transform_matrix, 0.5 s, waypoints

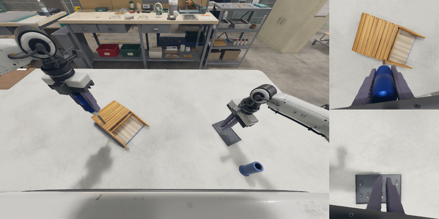R 442 -327 70, 1 13 -99, 97 24 4, 9. L 441 314 239, 0 0 -100, -13 -99 0, 37. Base. Head 0 52. Camera 145 0 608, 62 0 -79, 0 -100 0
right matrix: -0.244 0.970 0.012 0.442 0.962 0.241 0.127 -0.327 0.121 0.043 -0.992 0.070; gripper: 0.009
left matrix: 0.991 -0.133 -0.001 0.441 -0.133 -0.991 -0.002 0.314 -0.001 0.002 -1.000 0.239; gripper: 0.037
base: 0.000 0.000 0.000
head: 0.001 0.907

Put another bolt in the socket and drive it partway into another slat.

right matrix: -0.275 0.961 0.009 0.453 0.961 0.275 -0.041 -0.361 -0.042 -0.003 -0.999 0.041; gripper: 0.010
left matrix: 1.000 -0.011 0.004 0.451 -0.011 -1.000 0.002 0.361 0.004 -0.002 -1.000 0.226; gripper: 0.000
head: 0.003 0.909
